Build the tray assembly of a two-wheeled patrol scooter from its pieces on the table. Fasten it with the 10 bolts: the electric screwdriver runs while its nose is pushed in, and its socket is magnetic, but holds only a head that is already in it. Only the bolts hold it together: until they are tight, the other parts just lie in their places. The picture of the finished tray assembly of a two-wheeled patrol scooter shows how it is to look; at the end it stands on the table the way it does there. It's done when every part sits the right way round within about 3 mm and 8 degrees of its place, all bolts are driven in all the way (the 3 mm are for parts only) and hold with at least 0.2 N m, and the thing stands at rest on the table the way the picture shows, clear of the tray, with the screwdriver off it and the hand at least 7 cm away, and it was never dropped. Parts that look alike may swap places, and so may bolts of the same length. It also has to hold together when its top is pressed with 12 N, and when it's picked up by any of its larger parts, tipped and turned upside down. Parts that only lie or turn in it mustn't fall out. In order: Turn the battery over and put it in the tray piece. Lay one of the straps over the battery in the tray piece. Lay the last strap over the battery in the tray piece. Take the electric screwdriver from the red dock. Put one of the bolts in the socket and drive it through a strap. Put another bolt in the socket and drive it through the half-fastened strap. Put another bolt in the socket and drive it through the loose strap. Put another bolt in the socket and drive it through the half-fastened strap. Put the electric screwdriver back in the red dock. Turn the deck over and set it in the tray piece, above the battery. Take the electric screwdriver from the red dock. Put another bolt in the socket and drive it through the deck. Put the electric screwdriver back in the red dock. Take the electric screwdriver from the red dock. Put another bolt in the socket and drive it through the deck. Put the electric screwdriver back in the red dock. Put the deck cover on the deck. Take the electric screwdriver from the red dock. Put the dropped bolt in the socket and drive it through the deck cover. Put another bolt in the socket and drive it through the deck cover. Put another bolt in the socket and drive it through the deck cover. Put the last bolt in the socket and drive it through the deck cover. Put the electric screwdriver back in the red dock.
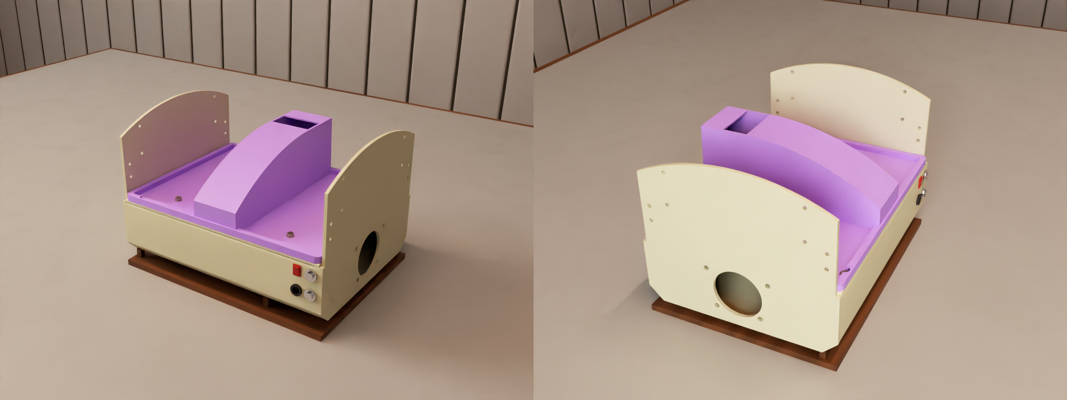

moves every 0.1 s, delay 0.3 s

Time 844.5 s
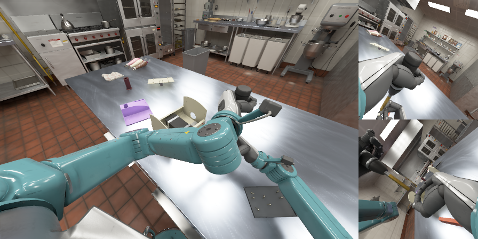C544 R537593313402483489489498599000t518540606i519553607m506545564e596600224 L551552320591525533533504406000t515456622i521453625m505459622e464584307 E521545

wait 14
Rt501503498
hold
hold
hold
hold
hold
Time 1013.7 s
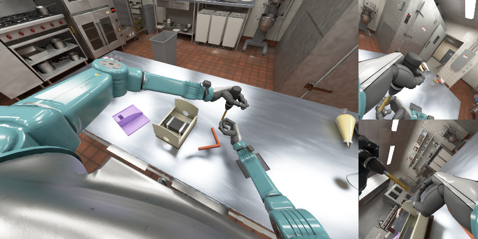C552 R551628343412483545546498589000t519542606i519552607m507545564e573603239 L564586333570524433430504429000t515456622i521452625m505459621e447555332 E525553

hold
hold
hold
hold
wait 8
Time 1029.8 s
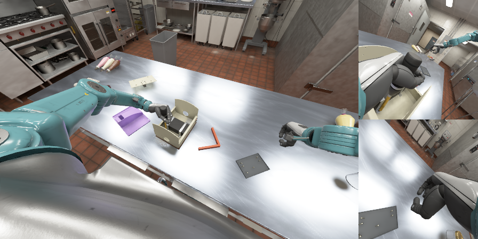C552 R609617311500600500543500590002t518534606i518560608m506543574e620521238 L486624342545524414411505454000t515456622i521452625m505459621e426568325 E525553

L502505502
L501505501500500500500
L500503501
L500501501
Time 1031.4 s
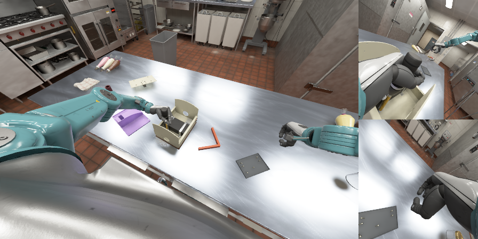C552 R609617311500600500543500590002t518534606i518560608m506543574e620521238 L486629343546523414411505454000t515456622i521452625m505459621e432575323 E525553

hold
hold
hold
hold
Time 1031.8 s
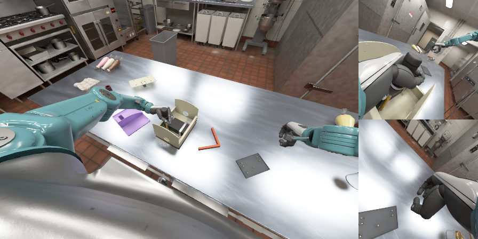C552 R609617311500600500543500590002t518534606i518560608m506543574e620521238 L486629343546523414411505454000t515456622i521452625m505459621e432574323 E525553

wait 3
L500500501
L499500502
L499501501
L499501499
hold
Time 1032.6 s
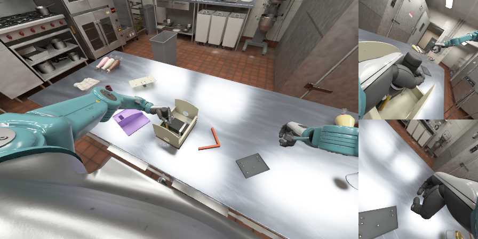C552 R609617311500600500543500590002t518534606i518560608m506543574e620521238 L487629343546523414411505454000t515456622i521452625m505459621e433575323 E525553

L500500499
L501500499
L502500499
L502500500
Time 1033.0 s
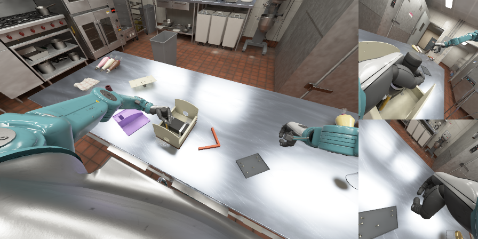C552 R609617311500600500543500590002t518534606i518560608m506543574e620521238 L486629343546523414411506454000t515456622i521452625m505459621e433575323 E525553

L502500501
L501500502
L500499502
L499499502
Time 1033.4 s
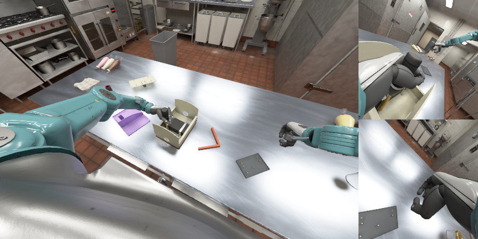C552 R609617311500600500543500590002t518534606i518560608m506543574e620521238 L487629343546523414411505454000t515456622i521452625m505459621e432574324 E525553

L498500501
L498500500
L498499499
L498499498
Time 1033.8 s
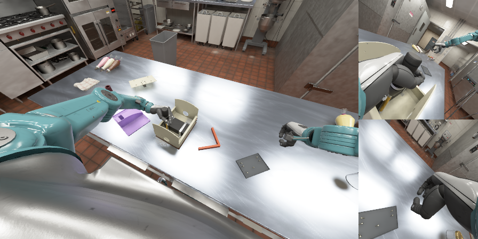C552 R609617311500600500543500590002t518534606i518560608m506543574e620521238 L487629343546523414411505454000t515456622i521452625m505459621e433575323 E525553

L499500498
L503500498
L505500499
L504501500
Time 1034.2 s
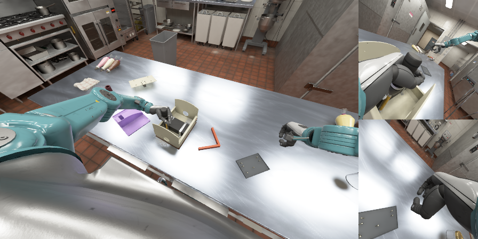C552 R609617311500600500543500590002t518534606i518560608m506543574e620521238 L486629343546523414411505454000t515456622i521452625m505459621e432575323 E525553

hold
L500500500
hold
hold
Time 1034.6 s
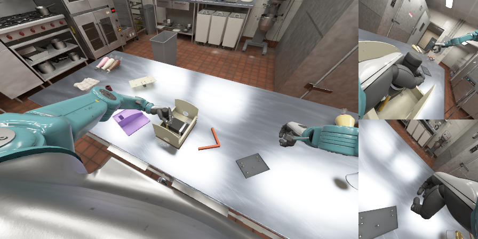C552 R609617311500600500543500590002t518534606i518560608m506543574e620521238 L488629342546523414411505454000t515456622i521452625m505459621e432574324 E525553

hold
Le495515490
hold
hold
hold
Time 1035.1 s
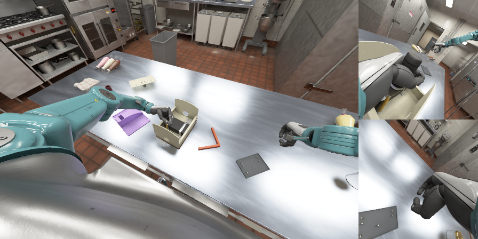C552 R609617311500600500543500590002t518534606i518560608m506543574e620521238 L487629342546523414411505454000t515456622i521452625m505459621e432574324 E525553

hold
hold
L500500499500500499500
hold
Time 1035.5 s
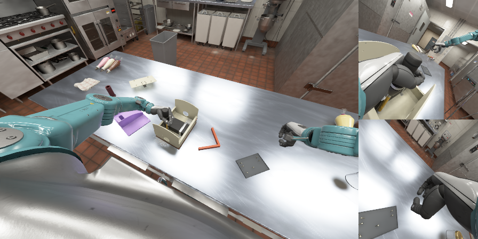C552 R609618311500600500543500590002t518534606i518560608m506543574e620521238 L487629343546523414411505454000t515456622i521452625m505459621e431578321 E525553

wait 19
L500500500
L499500501
L498499502
L496499502
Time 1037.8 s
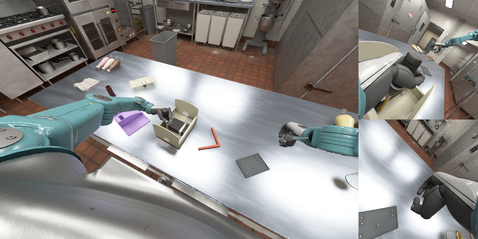C552 R609618311500600500543500590002t518534606i518560608m506543574e620521238 L487629342546523414411506454000t515456622i521452625m505459621e430578321 E525553

L496499502
hold
hold
hold
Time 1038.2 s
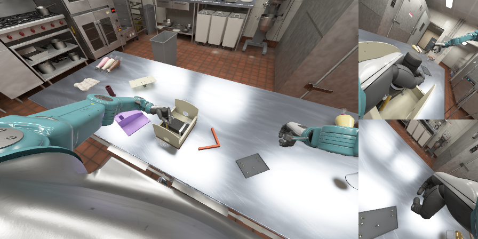C552 R609618311500600500543500590002t518534606i518560608m506543574e620521238 L486629343546523414411506454000t515456622i521452625m505459621e431578321 E525553

hold
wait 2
Le497502500
hold
hold
